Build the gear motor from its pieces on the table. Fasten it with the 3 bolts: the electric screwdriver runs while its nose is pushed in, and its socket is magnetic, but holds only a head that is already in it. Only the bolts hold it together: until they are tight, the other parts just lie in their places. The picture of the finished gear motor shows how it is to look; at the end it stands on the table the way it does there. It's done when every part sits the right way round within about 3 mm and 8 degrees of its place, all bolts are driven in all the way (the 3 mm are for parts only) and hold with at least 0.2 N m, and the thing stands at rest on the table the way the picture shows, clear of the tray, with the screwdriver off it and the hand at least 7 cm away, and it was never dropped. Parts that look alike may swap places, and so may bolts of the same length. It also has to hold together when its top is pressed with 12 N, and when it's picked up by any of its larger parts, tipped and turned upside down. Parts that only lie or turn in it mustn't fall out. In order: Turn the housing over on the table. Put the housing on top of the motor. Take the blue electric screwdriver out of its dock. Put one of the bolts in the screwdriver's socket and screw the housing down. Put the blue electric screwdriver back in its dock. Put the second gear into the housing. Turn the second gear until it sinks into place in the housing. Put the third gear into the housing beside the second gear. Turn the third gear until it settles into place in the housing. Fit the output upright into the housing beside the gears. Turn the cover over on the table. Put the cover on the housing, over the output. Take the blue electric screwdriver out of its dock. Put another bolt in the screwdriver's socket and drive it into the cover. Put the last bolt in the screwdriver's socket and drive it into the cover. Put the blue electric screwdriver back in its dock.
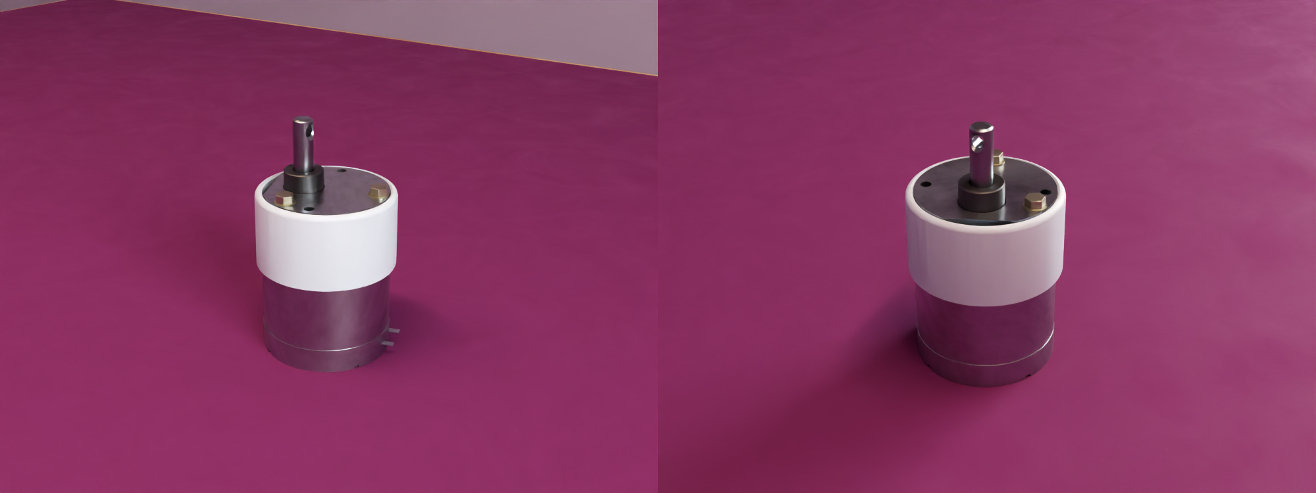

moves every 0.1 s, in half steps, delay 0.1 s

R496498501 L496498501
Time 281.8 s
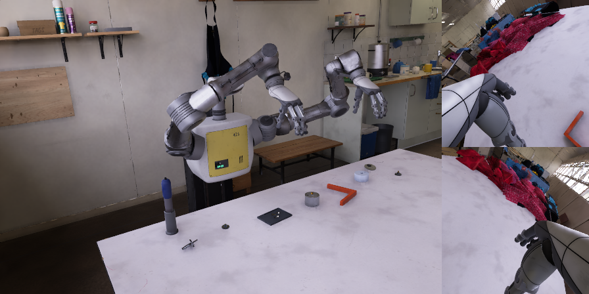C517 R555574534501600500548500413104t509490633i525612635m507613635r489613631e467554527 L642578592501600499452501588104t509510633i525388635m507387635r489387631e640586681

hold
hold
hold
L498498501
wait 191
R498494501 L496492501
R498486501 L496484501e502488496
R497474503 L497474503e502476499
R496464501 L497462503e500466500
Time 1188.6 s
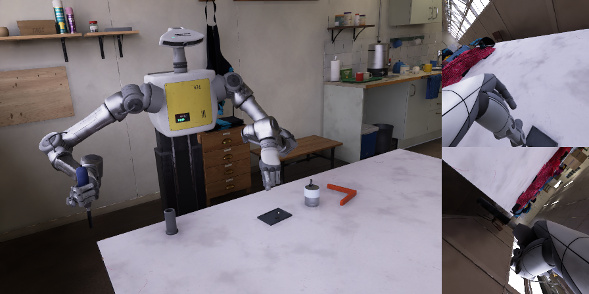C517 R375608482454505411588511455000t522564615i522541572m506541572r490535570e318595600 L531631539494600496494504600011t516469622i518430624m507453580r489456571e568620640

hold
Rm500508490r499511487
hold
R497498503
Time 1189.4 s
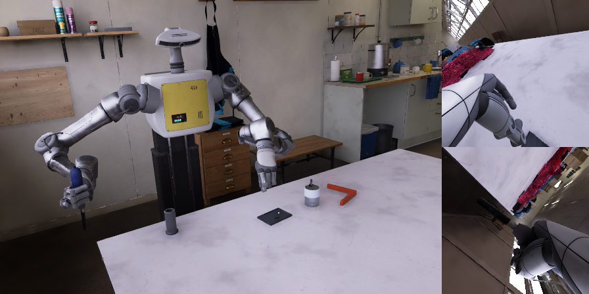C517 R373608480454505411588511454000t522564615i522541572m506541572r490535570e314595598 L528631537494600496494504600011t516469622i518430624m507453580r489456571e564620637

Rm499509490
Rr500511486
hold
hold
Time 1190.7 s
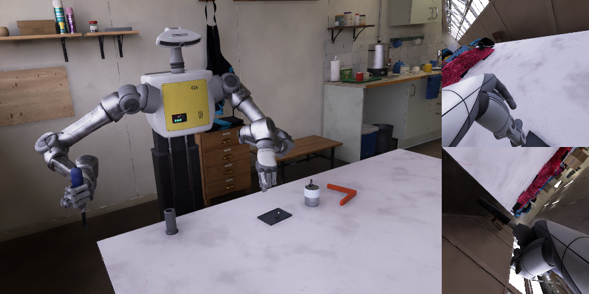C517 R373607480454505411588511454000t522564615i522541572m506541572r490535570e314595598 L529631537494600496494504600011t516469622i518430624m507453580r489456571e564620637

L505508506500532500500
L507512505498544501500i500501500
L508516507498556501500
L509520508500564500500t500499500i500502500
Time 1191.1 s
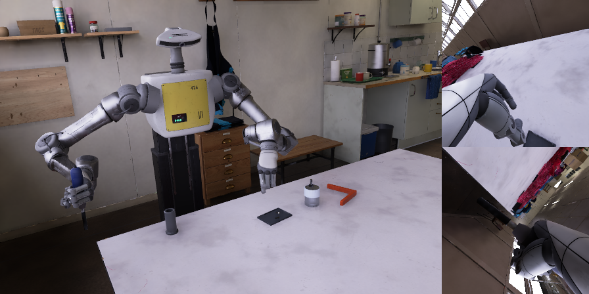C517 R373607480454505411588511455000t522564615i522541572m506541572r490535570e314595598 L529633538493600497515504599010t517468622i518430624m507453580r489456571e568617639

L509520508501568502500i500501500
L508518507500568503500t500499500i500501500
Rm500509490 L508516507500566503500i500501500
L508518509500564503500t500499500
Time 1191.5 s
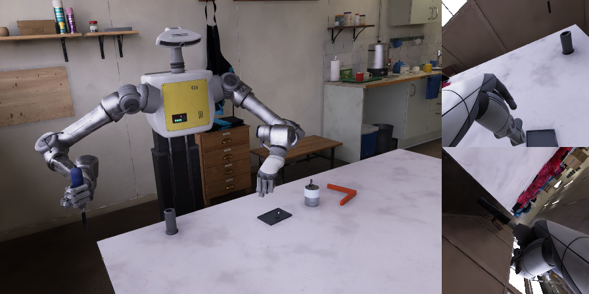C517 R373607480454505411588511455000t522564615i522541572m506541572r490535570e314595598 L531637539493600501558503582009t517467623i518431624m507453580r489456571e576608639

L508518509501566502500e500472459
L508520509501568502500t500498500i500502500
L506520508503570500500t500496499i500503499
L506522508503570500500t500498500i500502500
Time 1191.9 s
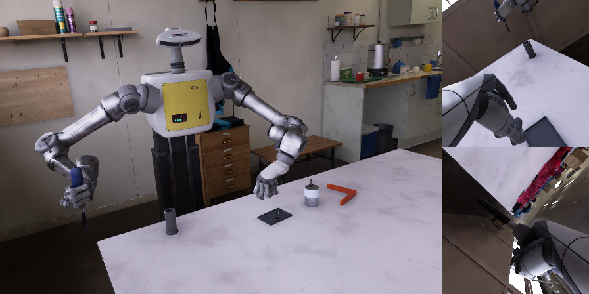C517 R373607480454505411588511454000t522564615i522541572m506541572r490535570e314595598 L533642541494600504588503546008t517466623i518432624m507453580r489456571e577602631

L508520507504572499500
L508522507504572499500
L506520508506574498500
Rr499511485 L505520509506574498500t500499500
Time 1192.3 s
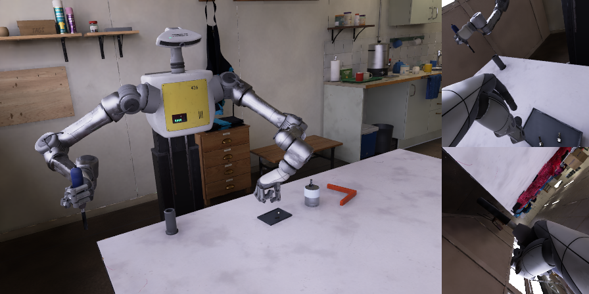C517 R373607480454505411588511454000t522564615i522541572m506541572r490535570e314595598 L535646542497600509600503498005t517464622i518433624m507453580r489456571e573597619

L503520507506574495500i500501500e453464425
Rm499508489 L503522507506574495500e458448426
L505520506505574493500e461438429
L506520508505572493500i500501500e460438434
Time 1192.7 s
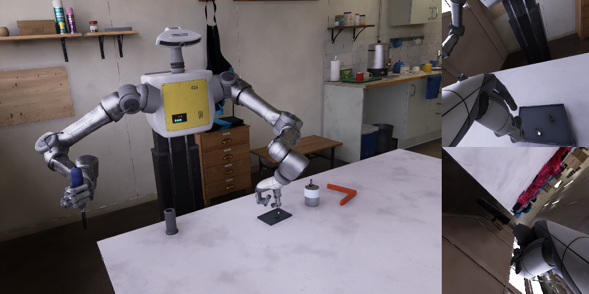C517 R373607480454505412588511454000t522564615i522541572m506541572r490534569e314595598 L536651543504599512585502448004t517464622i518434624m507453580r489456571e565590605

L508518509504572492500e459442443
L507520512502570493500e462452453
Rm500509490 L507518512502564493500
L506516511502556493500e473484476
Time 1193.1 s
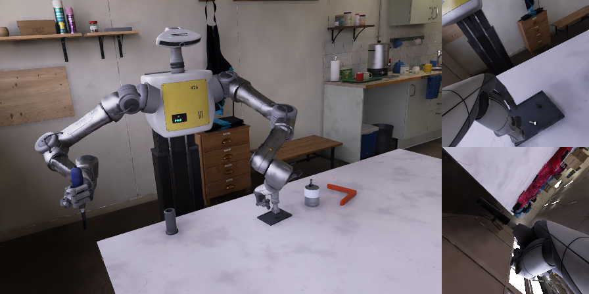C517 R373607480454505411588511454000t522564615i522541572m505541572r490534569e314595598 L538656544514599509549501413004t517463622i518434624m507453580r489456571e558578594

L503512507501540494500e479484481
Rr500511486 L502506506500526497500
Rm501509490
hold
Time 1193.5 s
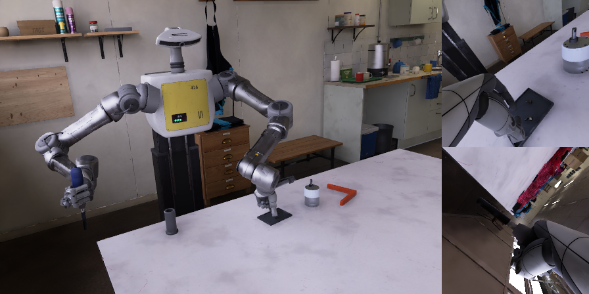C517 R373607480454505411588511454000t522564615i522541572m505541572r490534569e314595598 L539659545520598505520501402004t517463622i518434624m507453580r489456571e555575591

hold
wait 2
Le494492492
L498498501500502500500e489482486
L496498501e481468479
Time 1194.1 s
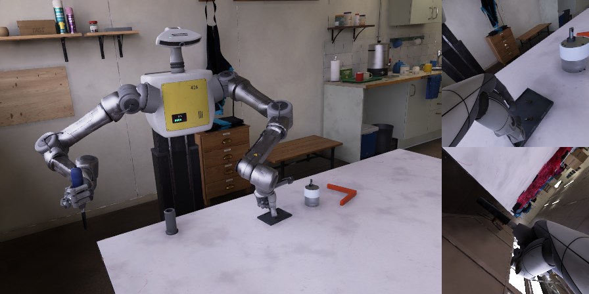C517 R373607480454505411588511455000t522564615i522541572m506541572r490534569e314595598 L539659545520598505519501402004t517463622i518434624m507453580r489456571e555575590

Ri501506490m500509490r499511487 L497498503e474456474
L504496502e476454476
Le483470483
L504498502
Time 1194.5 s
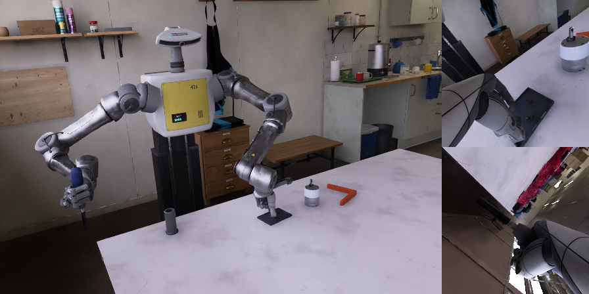C517 R373607480454505411588511454000t522564615i522541572m506541572r490535570e314595598 L539659545520598505518501402004t517463622i518434624m507453580r489456571e552566586

hold
hold
hold
L500498503
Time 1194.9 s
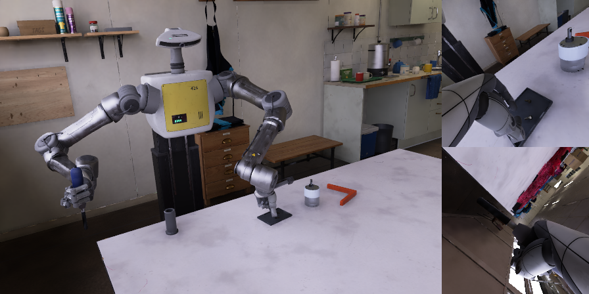C517 R373607480454505411588511455000t522564615i522541572m506541572r490535570e314595598 L539659544520598505518501402004t517463622i518434624m507453580r489456571e551564585

hold
hold
hold
Rm499509490
hold
Rr499511486
hold
hold
hold
Rm500508490
hold
Ri500506490
hold
hold
Rm501508489
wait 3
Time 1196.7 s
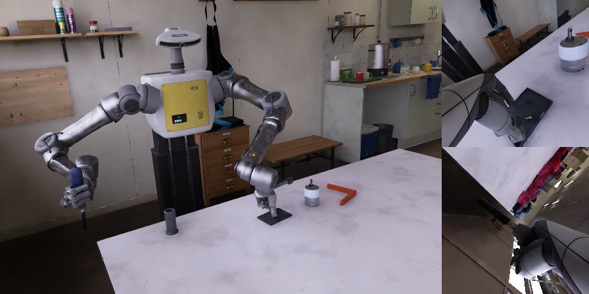C517 R373607480454505411588511455000t522564615i522541572m506541572r490535570e314595598 L539659544520598505518501402004t517463622i518434624m507453580r489456571e551564585

hold
hold
hold
hold
hold
hold
hold
Rm500509490
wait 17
Rm499508490
hold
hold
Ri501506490
hold
Rm500508490
Rr500511486
hold
hold
Rm501508490
hold
hold
Rr499511486
hold
hold
hold
hold
L503500503499506498500
Rm500508490 L508504504499514498500
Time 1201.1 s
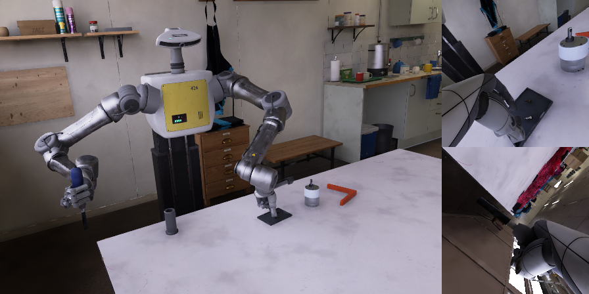C517 R373607480454505411588511454000t522564615i522541572m506541572r490535570e314595598 L539659544520598505518501402004t517463622i518434624m507453580r489456571e551564585

L513508503500524500500
Ri500506490 L515512503500530500500
L514512502497532500500
L511510501497528500500e495500497
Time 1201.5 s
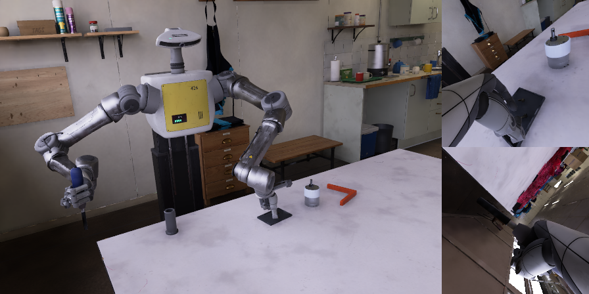C517 R373607480454505411588511454000t522564615i522541572m506541572r490535570e314595598 L541661544521598501500501400004t517463622i518434624m507453580r489456571e551565585

L507510502499518498500
Rm499508490 L504510505500508500500
L503512503
L503510503
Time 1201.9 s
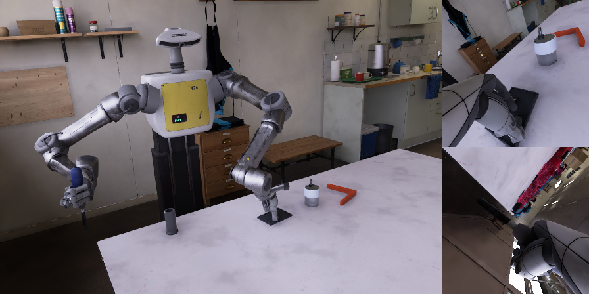C517 R373607480454505411588511454000t522564615i522541572m506541572r490535570e314595598 L543664544521598498489501401004t517463622i518434624m507453580r489456571e551565585

L500508503
hold
Rm500508490 L501504502
Lt500499500
L501504502t500497500i500503500
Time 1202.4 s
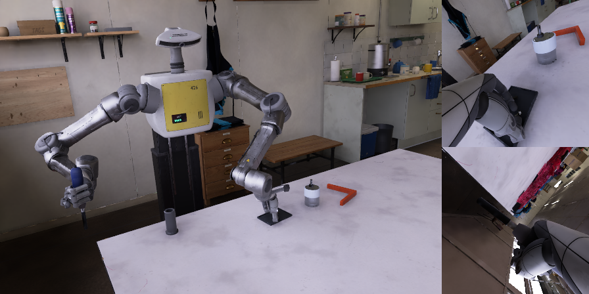C517 R373607480454505411588511455000t522564615i522541572m505541572r490535570e314595598 L543665544521598498489501401003t517463622i519435623m507453580r489456571e550567585

Lt500497499i500503499
Rm501508490 Lt500494498i501506498m500500497r500500497
Lt500492497i501507497
Lt500493498m500500496r500500497
Lt500495499i501505499m500500497r500500497
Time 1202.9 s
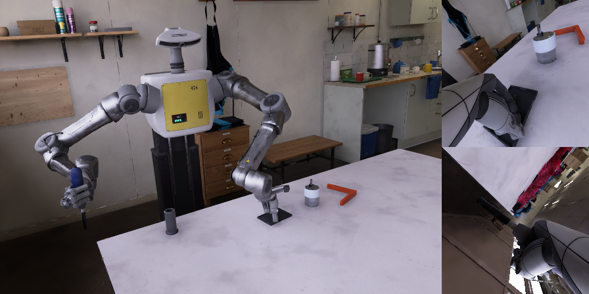C517 R373607480454505411588511455000t522564615i522541572m506541572r490535570e314595598 L543665544520598498489501401000t518458620i519440621m507453577r489456569e550567585

Lt499500501i500501501m500500497r500500497
Lm500500497r500500497
Rr499511486 Lt500499500r500499498
Lt500498500i500501500m500499499
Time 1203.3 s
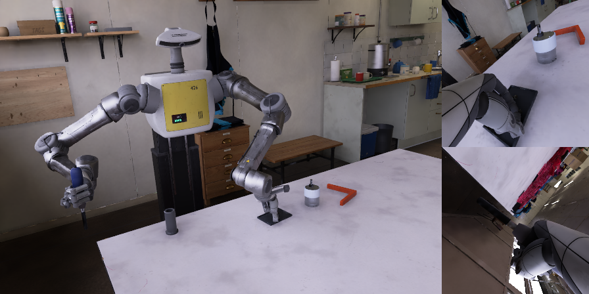C517 R373607480454505411588511454000t522564615i522541572m506541572r490535570e314595598 L543665544521598498489501401000t519457621i520442622m507453574r489456565e550567585

hold
Lt500498500
Rm500508490 L500498503i500502500
L500496503
L503496503t500498499
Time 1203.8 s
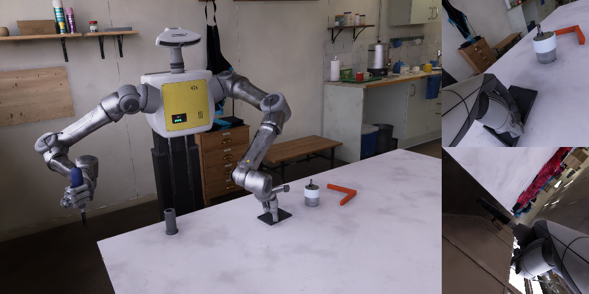C517 R373607480454505411588511454000t522564615i522541572m506541572r490535570e314595598 L543665544521598498489501401000t519456621i520442622m507452573r489455564e550567585

L503494503t500497499i500503499
L501492502t500496499
L500490503t500496499i501504498
L500482503t500495498i501505498m500500499r500499499
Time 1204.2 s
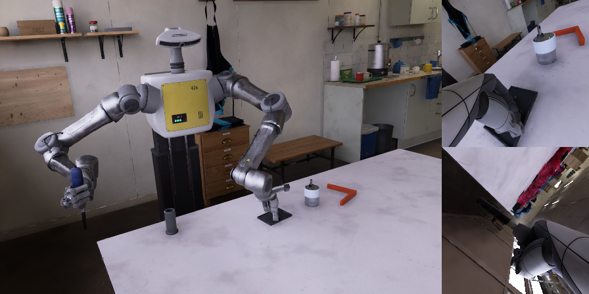C517 R373607480454505411588511455000t522564615i522541572m506541572r490535570e314595598 L543664544521598498489501401000t519456621i520442622m507452573r489455564e551566585

L500474503t500494498i501506498m500500498r500499498
Ri501506490 L500470503t500493497i501506497m500500497
L501474504t500492497i501507497r500499498
L501482504t500492497m500499498r500499498
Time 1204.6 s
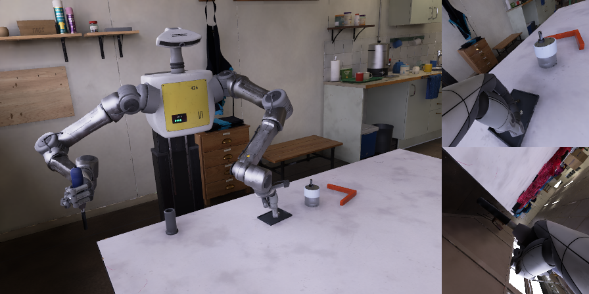C517 R373607480454505411588511455000t522564615i522541572m506541572r490535570e314595598 L542660544521598498489500401000t519456622i520443623m507452571r489454563e552563586

Lt500492497m500499498
Lt501492497
Rm499508490 Lt501492496
Lt501492496
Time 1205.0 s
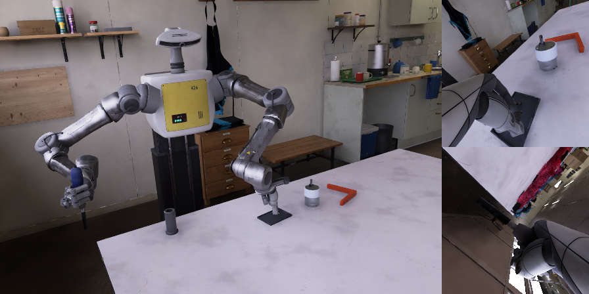C517 R373607480454505411588511454000t522564615i522541572m506541572r490535570e314595598 L543658544521598498489501401000t519455622i520443623m507451568r489453561e553561586

Lt501492496
Lt501492497
Lt501492497
Lt500492497
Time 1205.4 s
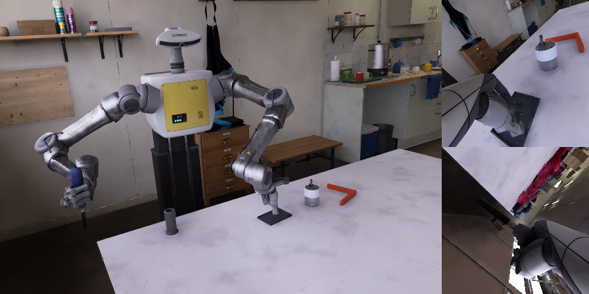C517 R373607480454505411588511455000t522564615i522541572m505541572r490535570e314595598 L543658544521598498489501401000t519455622i520443623m507451568r489453561e553562586

Rm500508489 Lt501492496
Lt501492496
Ri500506490 Lt501492497
Rm501508490 Lt500492497
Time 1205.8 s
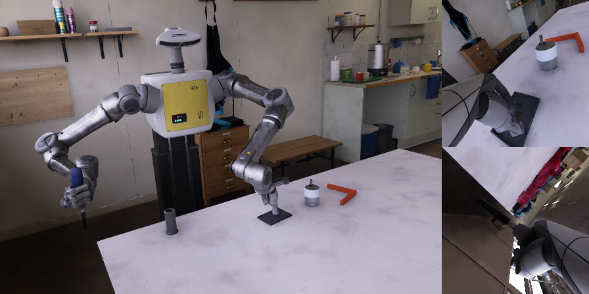C517 R373607480454505411588511455000t522564615i522541572m505541572r490535570e314595598 L543658544521598498489501401000t519455622i519443623m507451568r489453561e553562586

Lt500492497
Lt500493497
Lt500493497
Lt500493497
Lt500493497
Lt500493497
Lt500493497
Lt500493497
Lt500493497
Lt500493496
Rm500509490 Lt500493496
Lt500493497
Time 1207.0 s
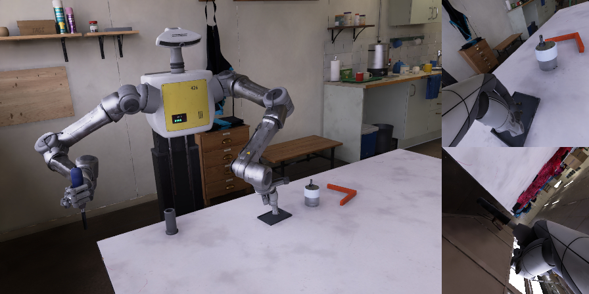C517 R373607480454505411588511455000t522564615i522541572m506541572r490535570e314595598 L543658544521598498489501401000t519455622i519443623m507451568r489453561e553562586

Lt500492497
Lt500492497
L500498500500496500500t500492497
L499496498500490500500t500492497e487502493
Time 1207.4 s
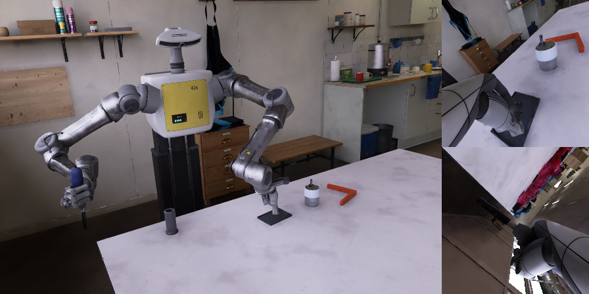C517 R373607480454505411588511455000t522564615i522541572m506541572r490535570e314595598 L543658544521598498489501401000t519455622i519443623m507451568r489453561e553562586

L497492493500478500500t500492497
L492488486500462500500t500493496
Ri501506490 L488486479500446500500t500493496
L487482474500436500500t500493496
